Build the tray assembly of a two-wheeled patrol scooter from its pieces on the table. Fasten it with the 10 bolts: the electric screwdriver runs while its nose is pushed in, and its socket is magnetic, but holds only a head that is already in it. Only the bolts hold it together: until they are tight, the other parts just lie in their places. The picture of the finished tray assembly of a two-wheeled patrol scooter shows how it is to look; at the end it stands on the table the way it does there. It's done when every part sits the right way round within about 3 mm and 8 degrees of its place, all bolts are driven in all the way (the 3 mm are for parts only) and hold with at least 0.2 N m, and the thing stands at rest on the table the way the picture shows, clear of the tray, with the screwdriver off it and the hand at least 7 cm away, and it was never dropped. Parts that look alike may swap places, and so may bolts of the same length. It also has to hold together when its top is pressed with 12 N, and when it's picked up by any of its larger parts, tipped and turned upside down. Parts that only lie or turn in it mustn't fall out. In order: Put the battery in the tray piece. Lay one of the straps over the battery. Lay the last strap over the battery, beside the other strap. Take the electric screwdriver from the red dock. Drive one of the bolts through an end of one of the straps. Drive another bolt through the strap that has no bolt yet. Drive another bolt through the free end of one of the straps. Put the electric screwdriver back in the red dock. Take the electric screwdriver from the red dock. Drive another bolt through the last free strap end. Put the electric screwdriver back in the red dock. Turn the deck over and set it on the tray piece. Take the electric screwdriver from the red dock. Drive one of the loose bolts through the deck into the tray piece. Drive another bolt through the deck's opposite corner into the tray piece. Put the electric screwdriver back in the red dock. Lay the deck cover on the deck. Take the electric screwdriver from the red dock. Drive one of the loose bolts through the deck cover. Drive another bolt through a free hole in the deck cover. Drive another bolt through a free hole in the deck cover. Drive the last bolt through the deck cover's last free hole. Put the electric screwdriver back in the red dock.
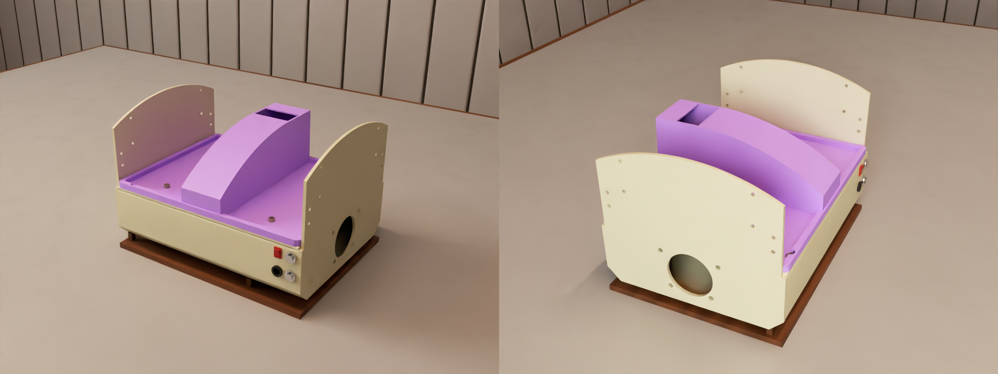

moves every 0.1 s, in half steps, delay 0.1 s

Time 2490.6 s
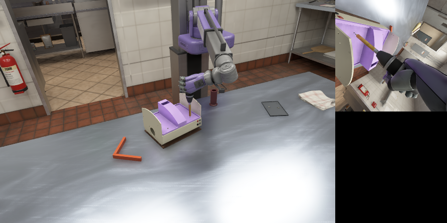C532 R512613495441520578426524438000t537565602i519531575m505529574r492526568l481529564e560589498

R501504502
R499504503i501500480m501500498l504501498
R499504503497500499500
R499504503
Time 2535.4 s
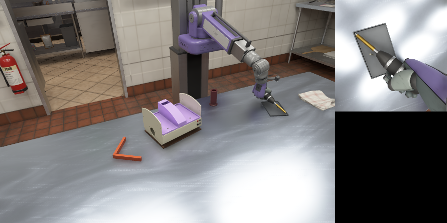C532 R641664547570557544449582475000t536565602i519531575m506529574r492526568l481529565e607604556

hold
hold
Rt498506496
hold
hold
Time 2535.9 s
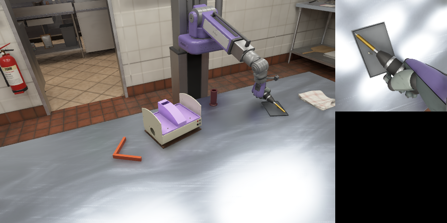C532 R641664547570556544449582475000t536565602i519531575m506529574r492526568l481529565e607604557

hold
hold
hold
Ri501500480
Rm500500498
Rt498505497
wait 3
Rl504500498
Rr500501488
hold
Rl504501498
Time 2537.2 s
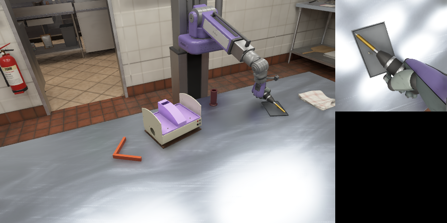C532 R641664547570556544449582475000t536565602i519531575m505529574r492526568l481528564e607604557

hold
hold
hold
hold
Rl504502498
hold
hold
hold
Rr499501488
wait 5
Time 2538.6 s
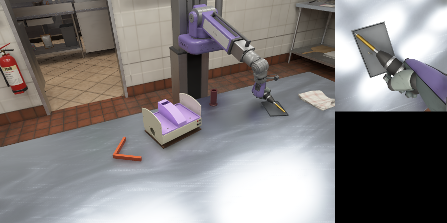C532 R641664547570556544449582475000t536565602i519531575m505529574r492526568l481529565e607604557

hold
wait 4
Rm500501497
hold
hold
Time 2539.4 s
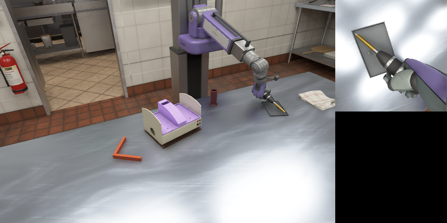C532 R641664547570556544449582475000t536565602i519531575m505529574r492526568l481529565e607604557

hold
hold
Rt497505498
Rm501500498
hold
hold
Ri500500480m500499498
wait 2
Rt498505496
hold
Rr499502488
hold
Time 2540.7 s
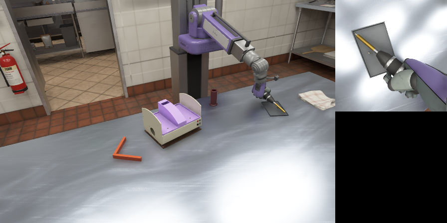C532 R641664547570556544449582475000t536565601i519531575m506529574r492526568l481529565e607604557

Ri501500480
Rm499500498
hold
hold
hold
Rt498505498
hold
Rm501500498
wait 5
Rm500500497
R498496501
R498492501
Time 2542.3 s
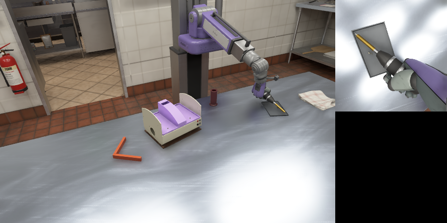C532 R641664547570556544449582475000t536565602i519531575m506529574r492526568l481529565e607604557

R498488501r499501488
R496482499
R491478499
R485478499501498502500
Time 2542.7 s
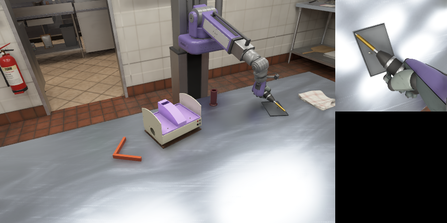C532 R640661547570557544449582475000t536565602i519531575m506529574r492526568l481529565e606602557

R480480498501498504500t498506496
R477482495501498504500m500500498
R475482496501496504500
R473482496501496504500
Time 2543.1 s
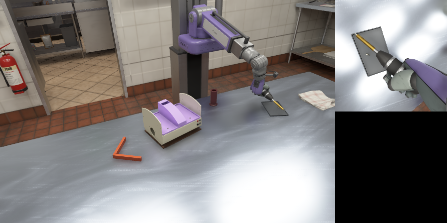C532 R636658546568557546447582476000t536565602i519531575m506529574r492526568l481529565e604599555

R473482496501496504500
R471484495502498506500
R466482495502496506500
R459478493503494508500
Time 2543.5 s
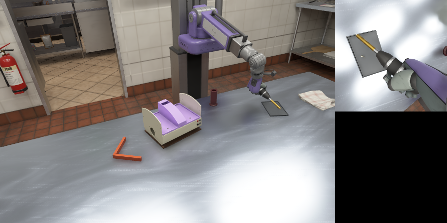C532 R630655545565559548445580476000t536565602i519531575m506529574r492526568l481529565e601596553

R446470491503494509500
R429460484506492511500
R416454482506490513500
R406450479508488516500
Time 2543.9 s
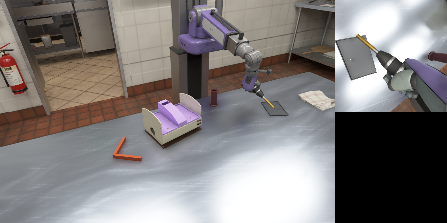C532 R617648543558561554441577476000t536565602i519531575m506529574r492526568l481529565e594590549

R402448480510486518500
R402446478510486518500
R400446479510486516500
R398450480508486516500l503501497
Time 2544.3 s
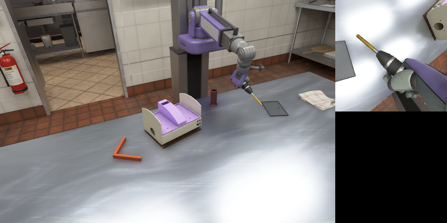C532 R597638539546563563435572476000t536565602i519531575m506529574r492526568l481529565e584582542

R398452480504486518500
R398456480500486519500l504501497
R397456482498484520500
R395458483496482518500
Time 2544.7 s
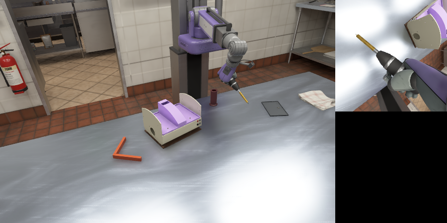C532 R576630535532566568429564471000t536565602i519531575m506529574r491526568l481529564e573575537

R395458483496482518500t497506497
R396456480496482520500
R400454479499480522500r500502488
R399452477501480523500l504501498
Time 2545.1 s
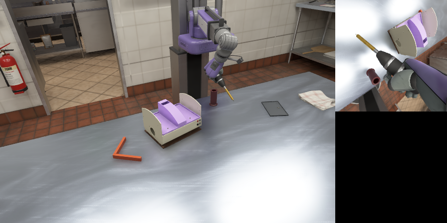C532 R555621532515570570426555462000t536565602i519531575m506529574r491526568l481529564e564569535

R401448477503482522500
R404444473506482523500
R406442471508482523500i501500481
R407440470510484524500
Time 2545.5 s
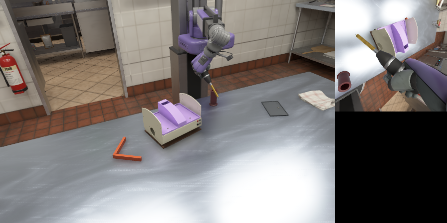C532 R535611527497568574423545455000t536565602i519531575m506529574r492526568l481529564e556562529

R407440470512484523500
R409442468515486525500
R408450466517488524500
R406458460519490525500
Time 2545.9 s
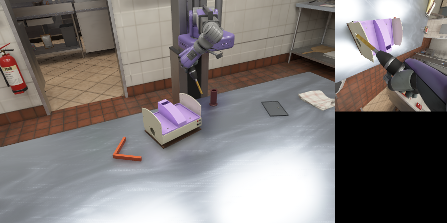C532 R516599521480558579420538453000t536565602i519531575m506529574r492526568l481529564e547558520

R406468458523492524500
R406478458525494523500
R406488460522496522500
R412492464520496521500
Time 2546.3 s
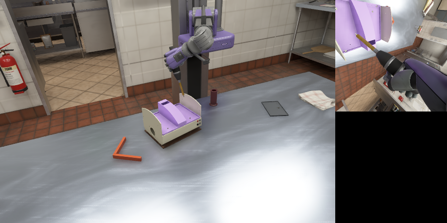C532 R497594513470540587416533456000t536565602i519531575m506529574r492526568l481529564e536562507

R423496471515494518500
R435500476511492515500
R440504478507490515500t498506497r499501488
R445512481506490513500
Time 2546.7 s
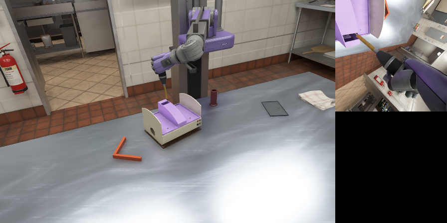C532 R482594507463528589415528456000t536565602i519531575m506529574r492526568l481529564e528568500

R448522484506490511500
R455532486505492509500t498506496
R464540487503492508500
R471544491502494506500
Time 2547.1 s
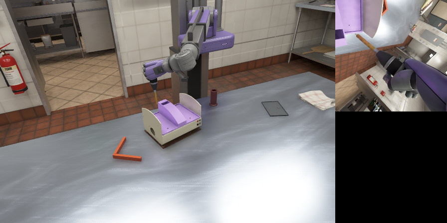C532 R473600504457521588415524453000t536565602i519531575m506529574r492526568l481529564e522577498

R482544496501496504500
R492540501
R499532503498498501500
R501522502
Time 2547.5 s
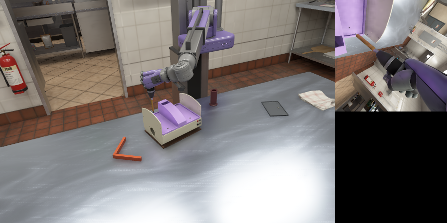C532 R470609503455519588415523452000t536565602i519531575m506529574r492526568l481529564e520585497

R501512502
hold
R501500502
hold
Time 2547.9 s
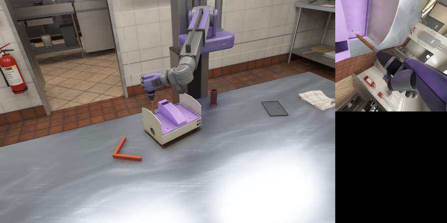C532 R470611503455519587416523451000t536565602i519531575m506529574r492526568l481529564e521587498

hold
hold
hold
Rr500501488
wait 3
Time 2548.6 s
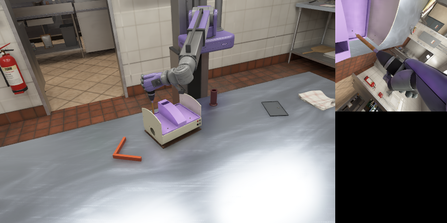C532 R470611503455519587416523451000t537565602i519531575m506529574r492526568l481529564e521587498

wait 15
Rt497505497i500500481
hold
Rl504501499
Rr499502488
hold
Rm499499498l504501498
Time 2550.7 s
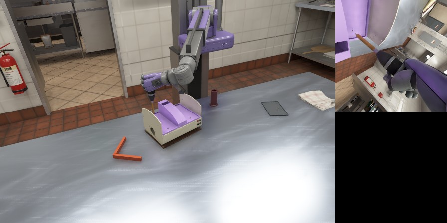C532 R470611503455519587416523451000t536565602i519531575m506529574r492526568l481529565e521587498

hold
hold
Rm500500498
Ri501500481
hold
Rm501500498
hold
hold
Rt498505497r499501488
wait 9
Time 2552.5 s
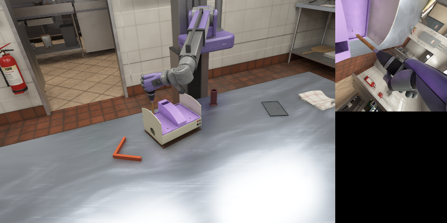C532 R470611503455519587416523451000t536565602i519531575m506529574r491526568l481529565e521587498

Rr500501488
hold
Rm500501498
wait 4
Rm500500498
hold
hold
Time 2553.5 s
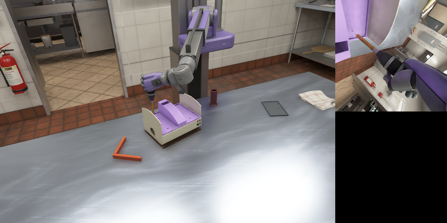C532 R470611503455519587416523451000t536565602i519531575m506529574r492526568l481529565e521587498

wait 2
Rm500499498
Ri501500481
Rl504502497
hold
Rr499501487
hold
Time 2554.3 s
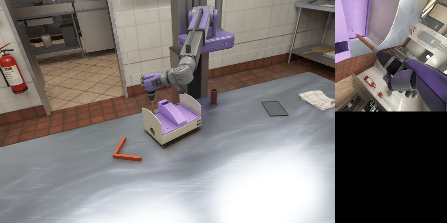C532 R470611503455519587416523451000t536565602i519531575m506529574r492526568l481529564e521587498

R501498502t498505497
R503502501
R503506501
R503508501
R500506500l504501498
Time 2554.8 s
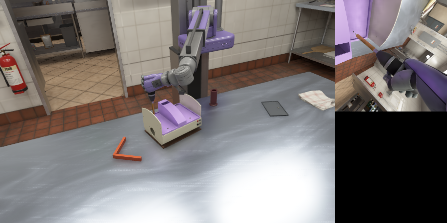C532 R470612503455519587416523451000t536565602i519531575m506529574r492526568l481529564e521588497

R500506500m500500497
R501504502
R501504502
R501504502
